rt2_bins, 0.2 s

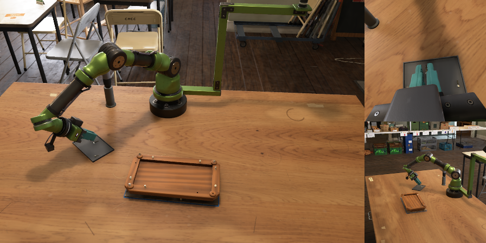R 276 -272 49, -55 45 -71, 63 78 0, 11. Camera 1166 121 830, -79 -4 -61, -6 100 1

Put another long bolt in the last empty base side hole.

0 127 129 121 129 128 126 225
